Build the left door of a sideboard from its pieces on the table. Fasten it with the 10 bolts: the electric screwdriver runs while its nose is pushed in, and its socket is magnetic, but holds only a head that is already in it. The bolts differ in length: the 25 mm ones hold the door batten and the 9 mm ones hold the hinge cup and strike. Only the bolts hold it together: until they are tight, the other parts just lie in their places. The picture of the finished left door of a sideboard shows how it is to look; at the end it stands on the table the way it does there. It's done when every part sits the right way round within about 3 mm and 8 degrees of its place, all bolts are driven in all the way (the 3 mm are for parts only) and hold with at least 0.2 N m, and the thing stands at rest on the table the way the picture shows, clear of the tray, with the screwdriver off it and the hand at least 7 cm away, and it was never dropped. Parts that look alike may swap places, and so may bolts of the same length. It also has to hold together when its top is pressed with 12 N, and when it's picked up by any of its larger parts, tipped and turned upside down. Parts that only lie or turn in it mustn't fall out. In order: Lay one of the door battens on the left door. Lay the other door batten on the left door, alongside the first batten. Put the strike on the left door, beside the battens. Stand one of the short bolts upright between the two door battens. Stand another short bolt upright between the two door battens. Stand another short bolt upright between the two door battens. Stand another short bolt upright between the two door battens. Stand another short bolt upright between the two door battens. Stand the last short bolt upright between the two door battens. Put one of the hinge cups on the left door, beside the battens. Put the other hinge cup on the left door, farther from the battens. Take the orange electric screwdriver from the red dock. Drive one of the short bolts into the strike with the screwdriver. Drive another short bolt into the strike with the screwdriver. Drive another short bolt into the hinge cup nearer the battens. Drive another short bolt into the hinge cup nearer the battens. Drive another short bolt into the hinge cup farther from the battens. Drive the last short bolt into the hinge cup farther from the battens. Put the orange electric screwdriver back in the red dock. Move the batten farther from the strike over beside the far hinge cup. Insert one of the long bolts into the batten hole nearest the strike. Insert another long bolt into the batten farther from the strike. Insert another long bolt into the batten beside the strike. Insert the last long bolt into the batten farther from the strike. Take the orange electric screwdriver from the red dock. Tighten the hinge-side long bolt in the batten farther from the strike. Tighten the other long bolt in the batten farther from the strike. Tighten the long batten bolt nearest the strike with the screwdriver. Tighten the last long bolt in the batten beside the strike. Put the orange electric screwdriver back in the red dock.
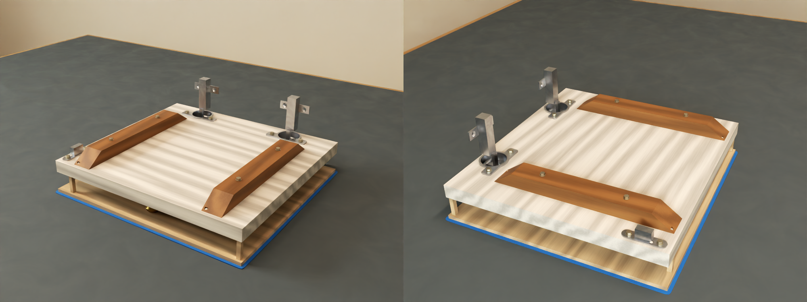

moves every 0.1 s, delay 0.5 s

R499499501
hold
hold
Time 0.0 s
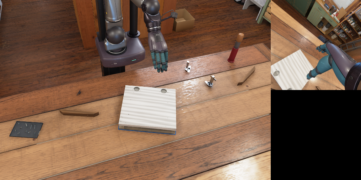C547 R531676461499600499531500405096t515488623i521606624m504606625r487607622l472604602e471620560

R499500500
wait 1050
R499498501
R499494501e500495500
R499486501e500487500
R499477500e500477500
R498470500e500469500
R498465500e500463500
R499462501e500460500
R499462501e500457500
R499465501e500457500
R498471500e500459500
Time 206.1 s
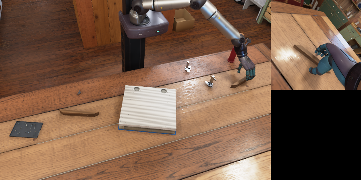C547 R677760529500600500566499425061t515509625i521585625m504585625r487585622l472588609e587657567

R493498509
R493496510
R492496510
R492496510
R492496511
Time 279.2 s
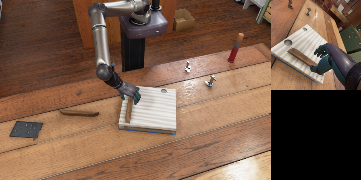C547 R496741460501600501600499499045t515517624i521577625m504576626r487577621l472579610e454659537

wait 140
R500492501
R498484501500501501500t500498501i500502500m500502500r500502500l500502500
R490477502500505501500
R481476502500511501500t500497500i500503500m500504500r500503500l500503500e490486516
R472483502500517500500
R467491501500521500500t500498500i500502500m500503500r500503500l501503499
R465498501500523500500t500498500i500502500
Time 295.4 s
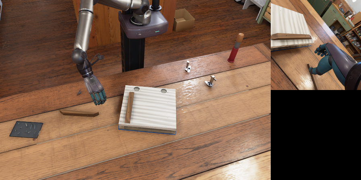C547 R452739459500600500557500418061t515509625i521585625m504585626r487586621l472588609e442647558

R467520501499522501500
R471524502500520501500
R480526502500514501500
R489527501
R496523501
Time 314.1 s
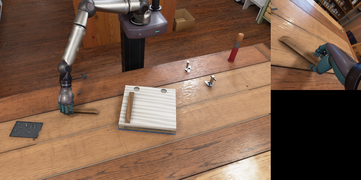C547 R414767460500600500504500400027t516529622i520569624m504572624r487577621l472579609e437666555

Rt500502500i500499500
hold
Rt500503500i500498500m500498500r500498500l500498500
Rt500505500i500495500m500495500r500495500l500496500
Rt500505500l500496500
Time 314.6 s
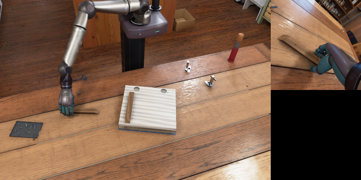C547 R414768460500600500504500400045t515517624i521577625m504576625r487577621l472579609e437666555

Rt500501500i500499500m500499500l500496500
Rt500506499i500498500m500499500
Rt501514497i500494499m500496499
Rt502521495i499489498m500494499
Rt500497501i500500501m500499500
Rt499494502r500498500l500498500
Rt500501500i500498500m500499500r500493500l500494500
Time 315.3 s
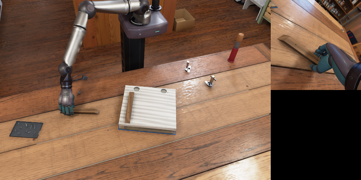C547 R414768460500600500504500400034t515523624i521572625m504572625r487572621l472573609e437666555

Rt501511497i500493498m500496499r500496500l500497500
Rt502518495i500490497m500494499
Ri500491498r500497500l501497500
Rt501517495i499490498m500495499
Ri499489497
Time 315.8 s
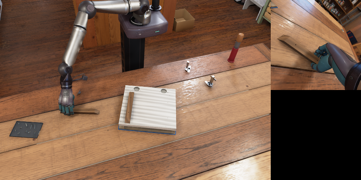C547 R414768460500600500504500400029t515526624i521570626m504570625r487569621l472571609e437666555

Rt501518494m501494498l500498500
Rt501519494i500488497r501497499
Ri500489497
hold
R500496501
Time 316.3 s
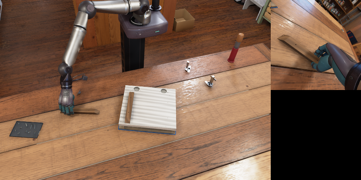C547 R414768460500600500504500400023t516530624i521568625m504567625r487566622l473566609e437666555

R500492501
R501486501
R501482502
R501484502
R501490502
hold
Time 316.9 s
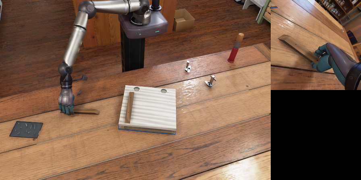C547 R414767460500600500504500400023t516530624i521568625m504567625r488566621l473565609e437665555

hold
hold
hold
hold
hold
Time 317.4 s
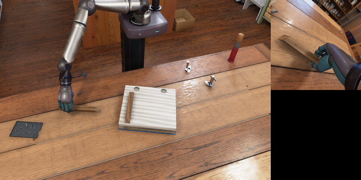C547 R414762460500600500504500400023t516530624i521568625m504567625r488566621l473565609e437661556

Rm500494498
hold
hold
hold
hold
hold
hold
hold
hold
hold
Rr500498499
hold
hold
hold
hold
hold
hold
hold
Rt500519494
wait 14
R500496500
R500488498
R501479495498500499500
R504471490495503497500
R509469489492507494500
R516473492489511492500
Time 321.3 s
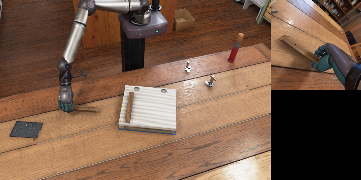C547 R414762460500600500504500400023t516530624i521568625m504567625r488566621l473565609e437661556

R522478497488513490500
R526483502488515489500
R528486504489517488500
R530487506491518488500r500498500
R531488507493519488500
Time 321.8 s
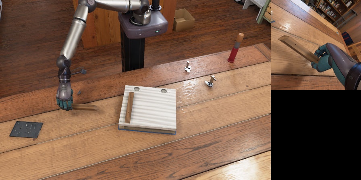C547 R418751456506599490495491401023t516530624i521568625m504567625r488566621l473565609e438656558

R532489509495519489500
R533491511497520490500
R533491512498520490500t500518494r500497499
R534491512500521491500
R534491512501521492500i500490498
